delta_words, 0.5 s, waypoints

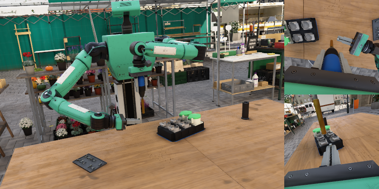R -59 471 1179, 96 15 23, 24 0 -97, 3. L -25 301 1200, 1 100 1, -95 1 -32, 36. Base. Camera 600, -2 27 96, 100 7 0

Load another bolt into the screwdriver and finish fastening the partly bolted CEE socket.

R right 1 tipaway 0 close 3 L left 23 down 6 near 19 tipaway 0 close 36 B500500500
